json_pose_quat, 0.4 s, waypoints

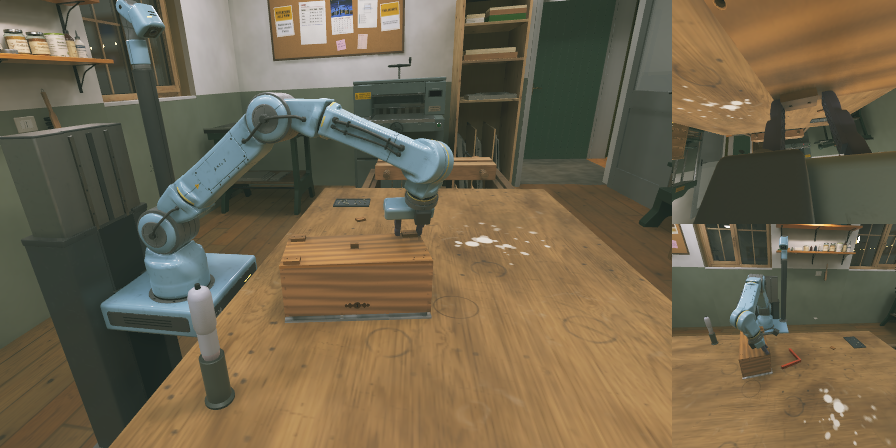R 674 39 151, -7 42 -91, -99 -17 0, 38. Base. Camera 664 -789 479, -20 91 -35, 98 19 -5
{"arm": {"position": [0.674, 0.039, 0.151], "rotation": [0.139, -0.747, 0.628, 0.167], "gripper": 0.038}, "base": [0.000, 0.000, 0.000]}

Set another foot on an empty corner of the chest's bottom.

{"arm": {"position": [0.675, 0.039, 0.151], "rotation": [0.133, -0.748, 0.629, 0.164], "gripper": 0.047}}
